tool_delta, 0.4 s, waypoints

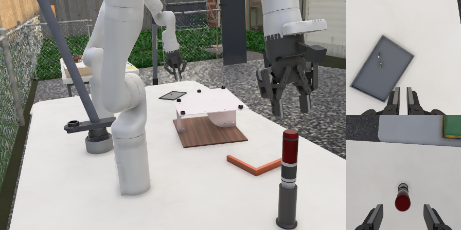R 230 224 675, 9 97 -21, -93 0 -37, 60. L 2 395 1824, 15 99 6, 99 -16 4, 10. Camera 510, -2 32 95, 100 6 0

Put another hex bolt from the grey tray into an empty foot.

R500500500500499501500 L522458531518495491500
